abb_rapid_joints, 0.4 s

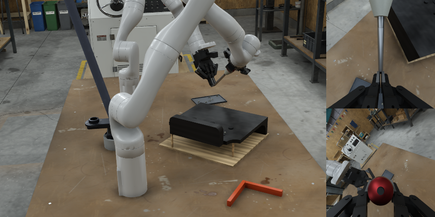R joints 29 40 -2 95 -93 46 -100, 506 193 242, 7 89 -45, 64 -39 -66, 37. L joints -68 40 -62 129 12 19 62, 431 317 130, 29 -45 -84, -84 -55 0, 2. Camera 100 -1606 814, 5 92 -38, 100 -7 -4
T_ROB_R: MoveAbsJ [29.1,40.5,-1.7,95.1,-92.7,46.3,-99.8], vmax, fine, tool0;
T_ROB_R: g_MoveTo 37.2;
T_ROB_L: MoveAbsJ [-67.7,40.3,-62.2,128.6,11.8,19.2,61.8], vmax, fine, tool0;
T_ROB_L: g_MoveTo 2.0;

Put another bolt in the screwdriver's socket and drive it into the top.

T_ROB_R: MoveAbsJ [29.1,40.4,-1.7,95.1,-92.7,46.4,-99.8], vmax, fine, tool0;
T_ROB_R: g_MoveTo 27.5;
T_ROB_L: MoveAbsJ [-67.6,40.4,-62.0,128.7,11.9,19.0,61.9], vmax, fine, tool0;
T_ROB_L: g_MoveTo 9.1;
